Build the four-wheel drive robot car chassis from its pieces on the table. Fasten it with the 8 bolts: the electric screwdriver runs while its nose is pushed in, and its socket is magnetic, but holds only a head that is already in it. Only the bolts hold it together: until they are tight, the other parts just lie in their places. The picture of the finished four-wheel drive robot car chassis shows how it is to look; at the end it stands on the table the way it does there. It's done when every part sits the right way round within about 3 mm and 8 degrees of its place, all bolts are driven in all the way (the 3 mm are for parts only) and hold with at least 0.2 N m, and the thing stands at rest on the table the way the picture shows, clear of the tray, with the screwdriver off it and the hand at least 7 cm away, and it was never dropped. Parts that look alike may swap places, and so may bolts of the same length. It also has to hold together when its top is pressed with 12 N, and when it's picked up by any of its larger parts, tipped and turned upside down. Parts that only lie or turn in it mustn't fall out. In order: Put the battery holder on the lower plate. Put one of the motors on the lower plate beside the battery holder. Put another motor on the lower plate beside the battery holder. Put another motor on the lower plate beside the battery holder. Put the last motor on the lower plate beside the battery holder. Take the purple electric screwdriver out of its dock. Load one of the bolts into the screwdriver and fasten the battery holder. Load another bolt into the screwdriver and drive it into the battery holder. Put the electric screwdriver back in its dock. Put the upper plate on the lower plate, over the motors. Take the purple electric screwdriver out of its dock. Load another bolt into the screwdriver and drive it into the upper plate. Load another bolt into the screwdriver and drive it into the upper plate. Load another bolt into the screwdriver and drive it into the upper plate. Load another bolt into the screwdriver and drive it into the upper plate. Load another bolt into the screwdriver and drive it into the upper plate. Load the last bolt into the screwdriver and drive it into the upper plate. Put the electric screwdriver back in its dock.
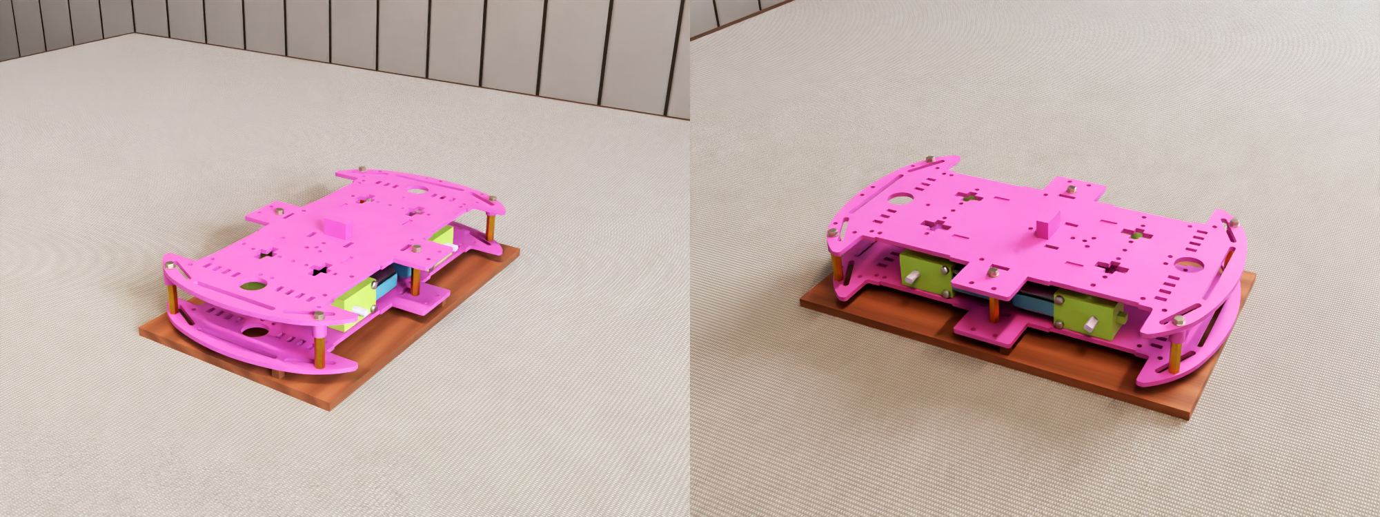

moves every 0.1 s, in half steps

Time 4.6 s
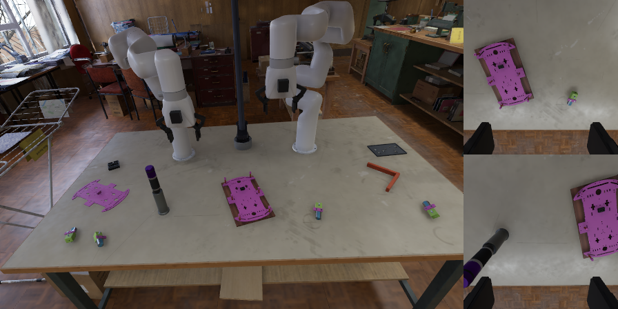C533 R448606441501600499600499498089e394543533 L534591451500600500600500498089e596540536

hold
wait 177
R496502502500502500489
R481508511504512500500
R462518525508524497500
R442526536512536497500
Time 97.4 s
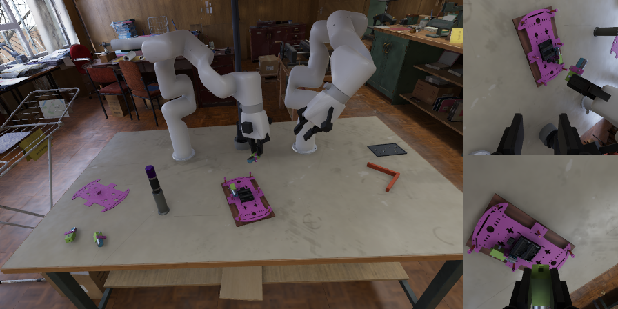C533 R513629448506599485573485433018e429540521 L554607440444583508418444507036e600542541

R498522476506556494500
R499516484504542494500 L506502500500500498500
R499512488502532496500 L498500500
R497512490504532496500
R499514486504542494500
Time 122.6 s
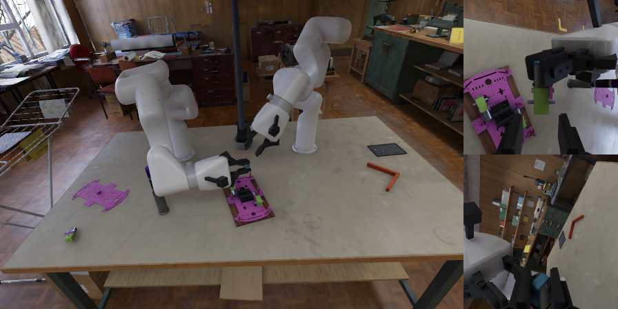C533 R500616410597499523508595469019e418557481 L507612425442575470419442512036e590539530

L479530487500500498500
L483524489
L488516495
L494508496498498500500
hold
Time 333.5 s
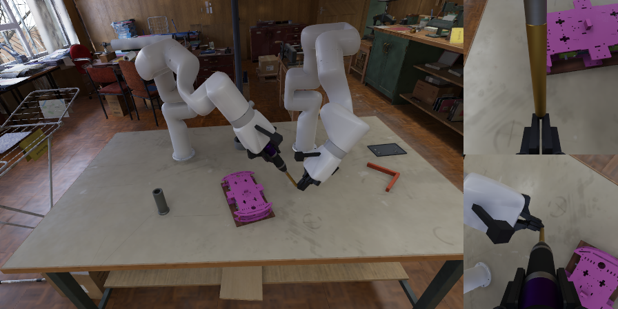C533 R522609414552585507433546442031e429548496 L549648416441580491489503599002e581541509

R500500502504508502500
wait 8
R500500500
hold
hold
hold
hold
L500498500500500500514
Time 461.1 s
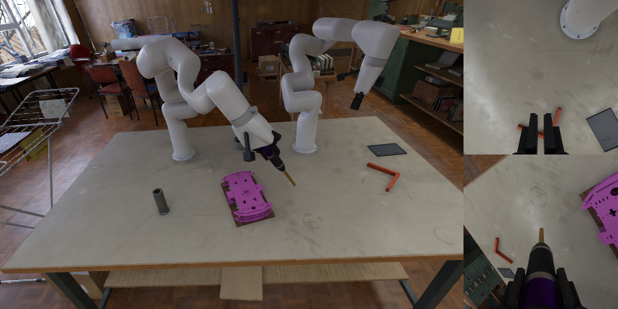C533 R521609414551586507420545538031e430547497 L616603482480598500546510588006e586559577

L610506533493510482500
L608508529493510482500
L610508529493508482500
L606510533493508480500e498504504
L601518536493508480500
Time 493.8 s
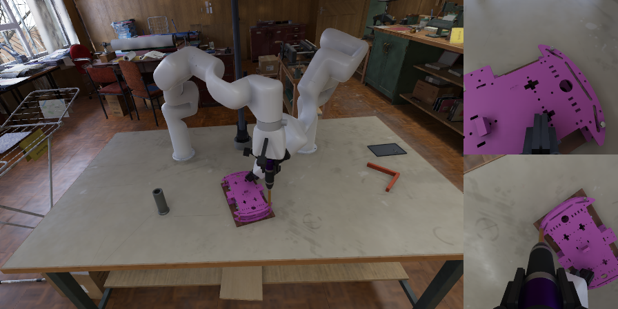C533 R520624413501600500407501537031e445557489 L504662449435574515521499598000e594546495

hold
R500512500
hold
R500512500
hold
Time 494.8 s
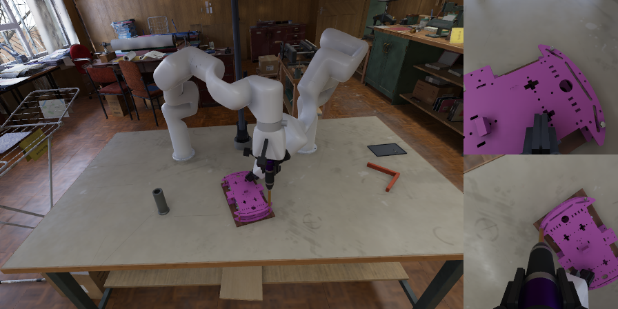C533 R520624413501600500407501537031e445557489 L504662449435574515521499598000e594546495

hold
R500512500
hold
hold
hold
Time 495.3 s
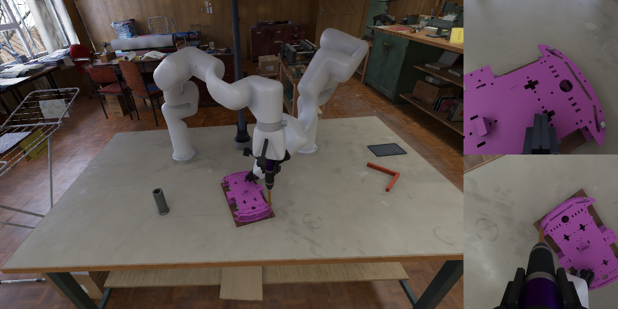C533 R520624413501600500407501537031e445557489 L504662449435574515521499598000e594546495

R500512500
hold
hold
hold
hold
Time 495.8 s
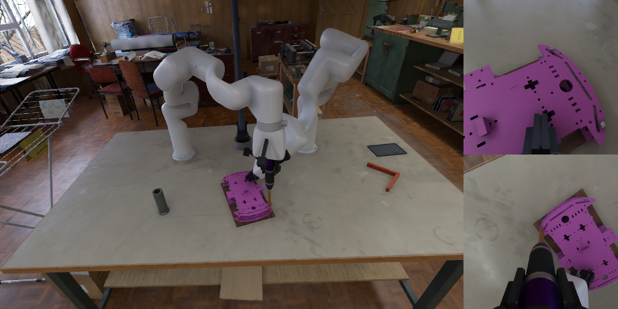C533 R520624413501600500407501537031e445557489 L504662449435574515521499598000e594546495

Re513496513
hold
hold
hold
hold
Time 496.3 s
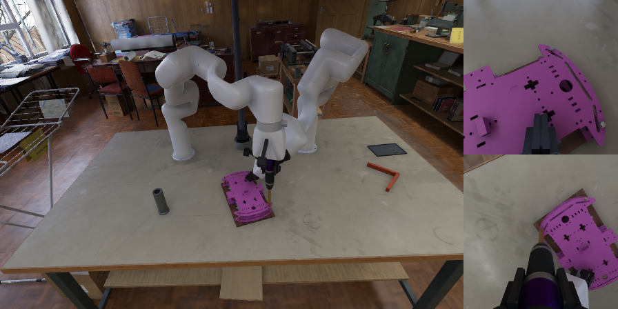C533 R520624413501600500407501537031e446557491 L504662449435574515521499598000e594546495

hold
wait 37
L500504500
L500506500
L502508500
R500510500 L500508500
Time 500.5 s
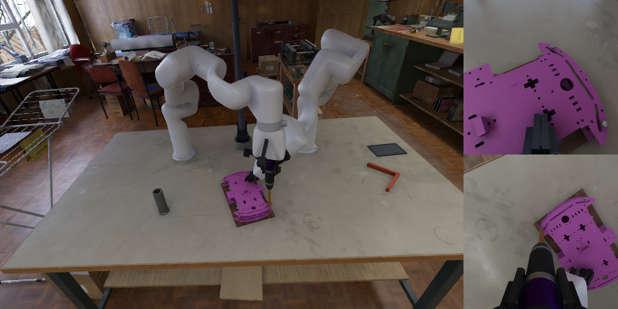C533 R520624413501600500407501537031e446557491 L504663449435574515521499598000e594547494

R500504500 L500510500
R502496500 L500510500
R500488500
R500478500
R502456498
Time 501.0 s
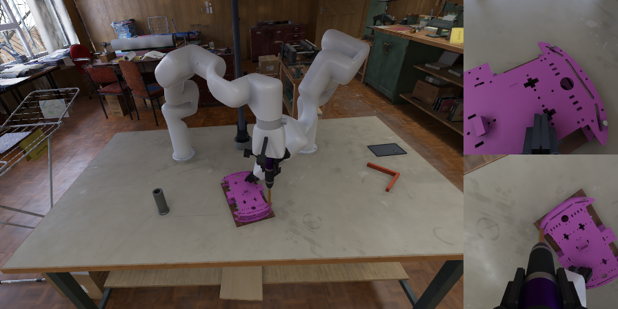C533 R520621413502600499407502537031e446556491 L504663449435574515521499598000e594547493

R504440498
R502448500
R500462500 L500508500
R498476498 L500490500
L504468500500498500514
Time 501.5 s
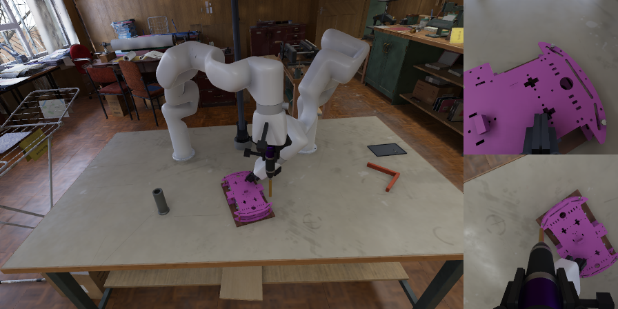C533 R521611413502600499407502537031e447557491 L505661449435574515521499598000e594547494

R500500500501500492500 L522450495500500498509e467464576
R502496502503500480500 L549452489497502492500e458464593
R500494500504500472500 L577474485497504488500e484478569
R504496502504500468500 L597500486499504486500
R502498504506500468500 L607508485497502486500
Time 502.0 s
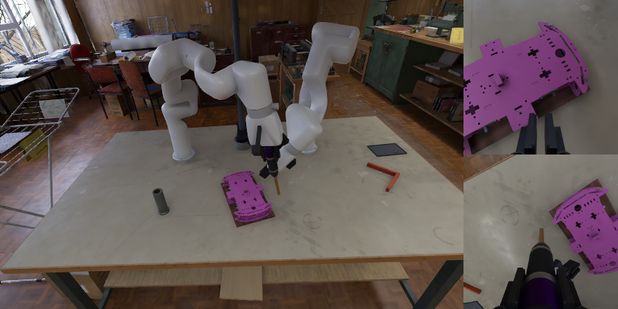C533 R521611413519598502409517537031e441552493 L519654446441579514522500598008e590541511

R500494502506500468500 L605504487497504486500
R500494502504500468500 L608506489497504486500
R502496502504500468500 L604506489497504486500
R502494502504500470500 L608508495497502484500
R500494500505500478500 L602504497495504484500
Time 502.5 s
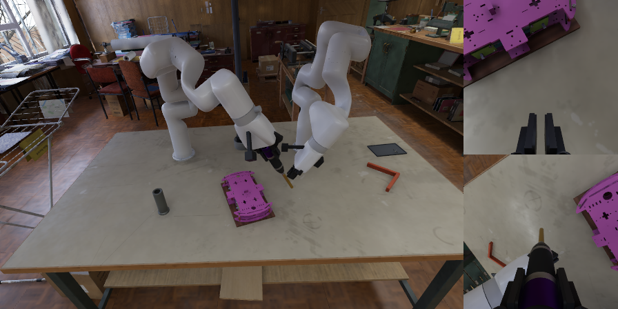C533 R521610414548588507418542538031e433548497 L550656443453587511524500597008e601541518

R502496500501500486500 L606506503495504484500
L601506506497504484500
L605508509497502484500
R498498500 L605508513495502484500
L607508519495502484500
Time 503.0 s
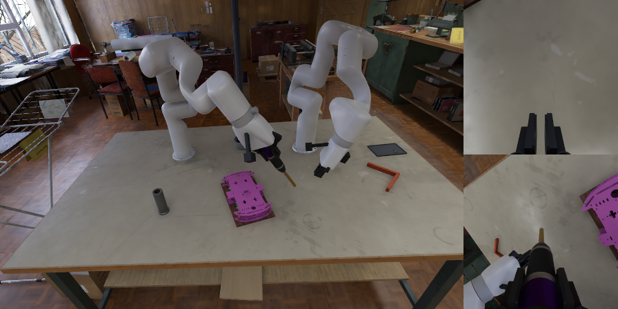C533 R522610414551586507419545538031e432547498 L577658446465593508526502596008e606542528

L602506521497504484500
L602508523497504486500
L602512525497504486500
L598510532497502484500
L599506536497502484500
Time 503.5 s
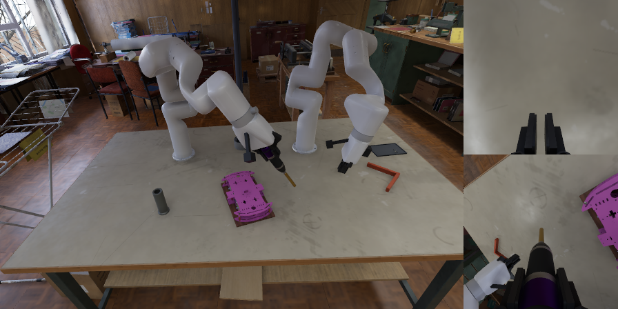C533 R522610414551586507419545538031e432547498 L602660452476597506529502596008e607543537

L601506538495502486500
L599506538495502486500e498506534
L599506540497502486500
L597502540497504484500
L597504544497502484500
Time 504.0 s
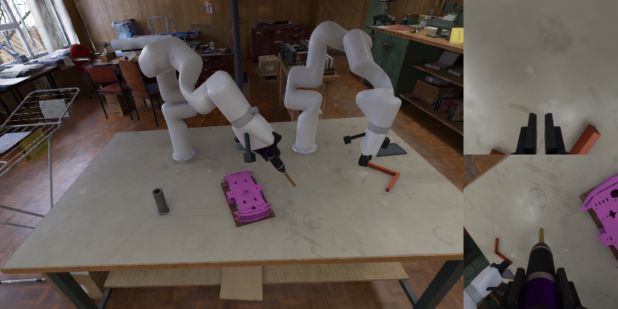C533 R522610414551586507419545538031e432547498 L630662464490599502532502595008e606545546

L595504544495502486500
L591504544497502486500
L591502548497502486500
L588504552497504486500
L586504557495502486500
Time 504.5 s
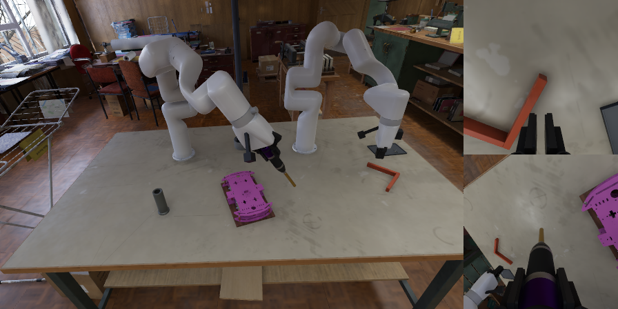C533 R522610414551586507419545538031e432547498 L654663477501600498534501594008e603545550

L582506559495502488500
L584504565497502488500
L584504563497502488500
L586504561495502488500
L582504561495502488500
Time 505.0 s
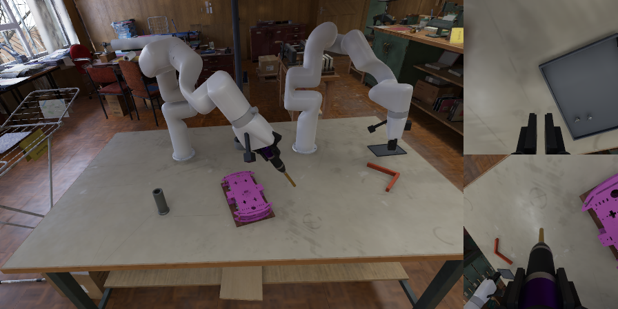C533 R522610414551586507419545538031e432547498 L677664493511599494536501593008e603546553

L578504559497502486500
L578510557497502488500
L569518548497502490500
L544530529
L514536505500500496500
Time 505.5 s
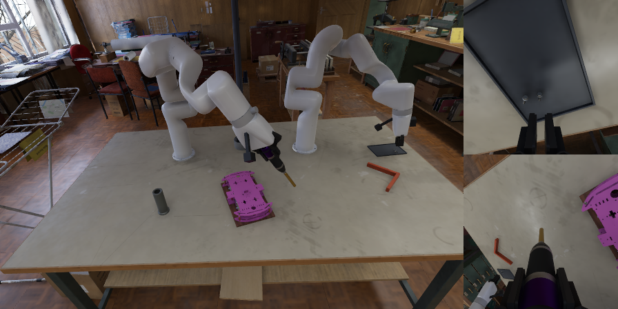C533 R522610414551586507419545538031e432547498 L692668505518598492537500593008e610551557

L500524494
L498508498
hold
hold
hold
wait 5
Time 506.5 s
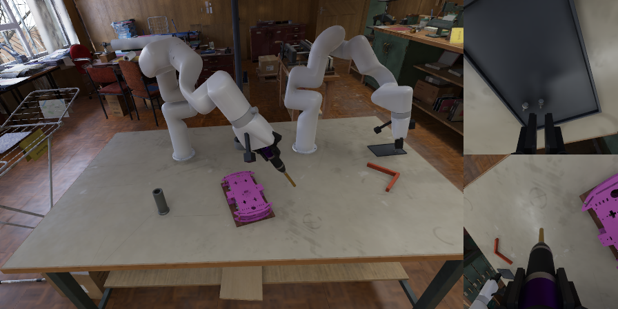C533 R522610414551586507419545538031e432547498 L692671505519598492537500593008e613552556

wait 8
L502504500500502500500
L504516500500504500500
L504522500500504500500
L502516498
L500506498500502500500
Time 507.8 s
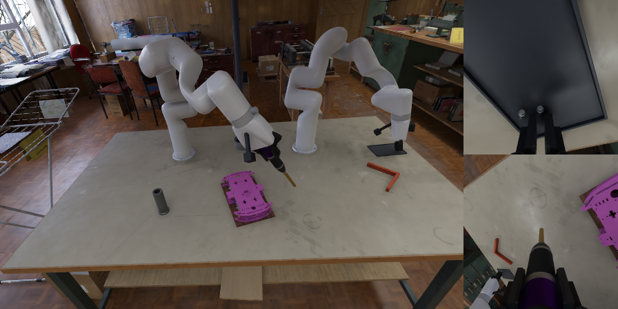C533 R522610414551586507419545538031e432547498 L693675505519598492539500592008e616554557

L500504500
L500504502
L500504500
L500504500
hold
L500506500498500500495
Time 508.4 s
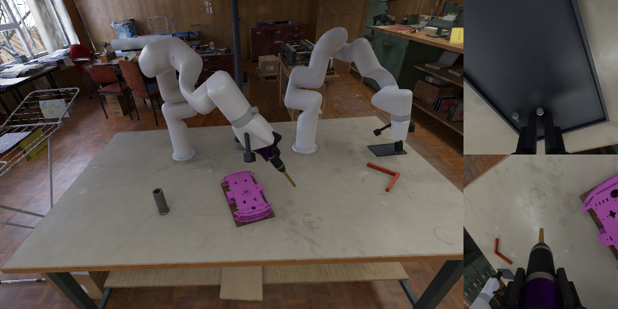C533 R522610414551586507419545538031e432547498 L693675505519598492540500592008e616554557

hold
hold
hold
L498506498500500500500
hold
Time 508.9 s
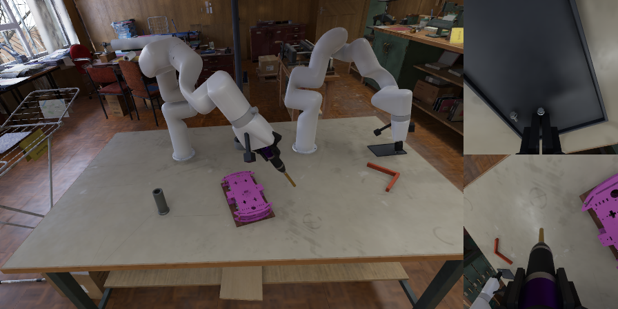C533 R522610414551586507419545538031e432547498 L693675505519598492540500592002e616554558

hold
hold
L498502498
L496494498
L496486498
L500480500
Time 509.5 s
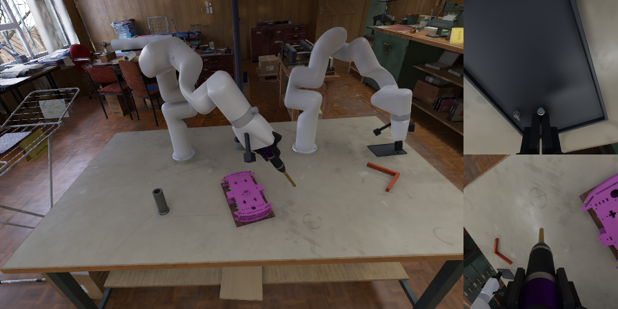C533 R522610414551586507419545538031e432547498 L693674505519598492540500592002e615553557

L500484500
hold
hold
hold
hold
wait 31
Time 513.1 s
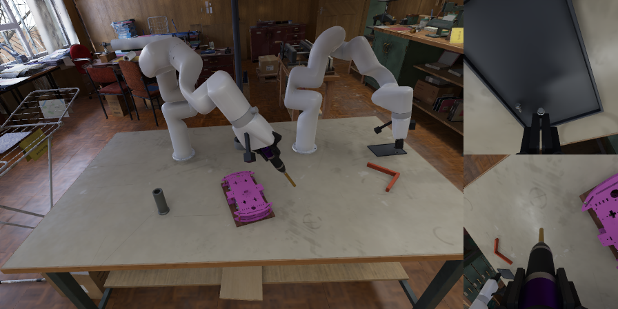C533 R522610414551586507419545538031e432547498 L693672505519598492540500592002e614553558

L498496500
L492480495
L481466487504498502500
L456470471508494503500
L429484458512490505500
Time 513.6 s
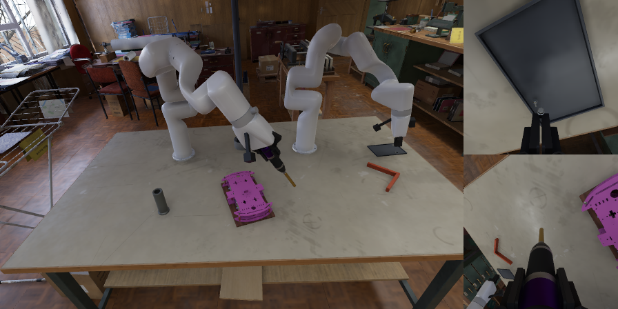C533 R522610414551586507419545538031e432547498 L686666500517598496537498593002e608549554

L415490449514490505500
L417492449516490507500
L412492448517488509500
L417490449515488509500
L416490447513488509500
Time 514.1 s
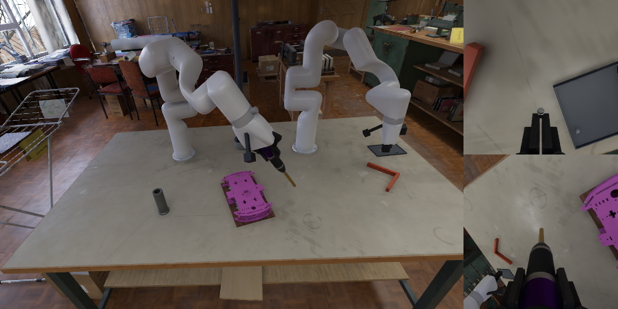C533 R522610414551586507419545538031e432547498 L664664487511599511527487595002e600543543

L414492445511488509500
L410492442509488509500
L408494444507488512500
L406494444505488512500
L406494444505488512500
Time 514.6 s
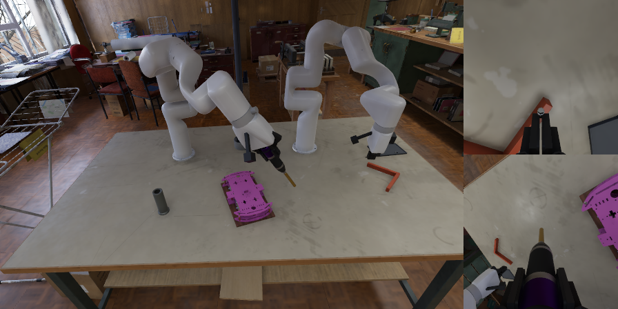C533 R522610414551586507419545538031e432547498 L640662472501598518518482597002e599542539

L410494444503488514500
L412492444501486514500
L414490441501486514500
L414488439499488516500
L414488441497488516500
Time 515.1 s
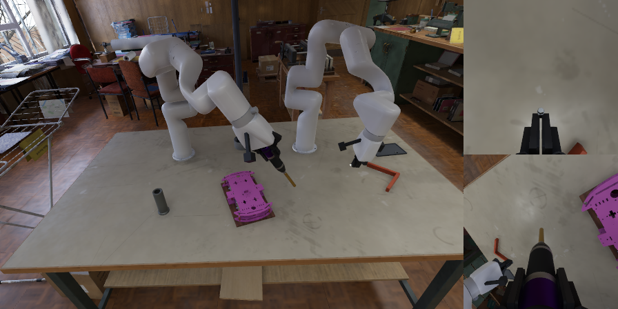C533 R522610414551586507419545538031e432547498 L616660457487597519509482598002e598540530

L416488443495486516500
L416492443495486518500
L416492439493486518500
L416494443493488518500
L416492441491488521500
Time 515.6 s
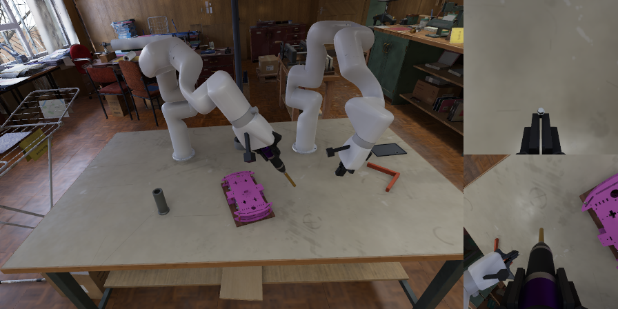C533 R522610414551586507419545538031e432547498 L593658443470595513500486599002e593539521

L414492439489488521500
L420490439487488521500
L418490439485488523500
L416488437486488525500
L412490438486488525500
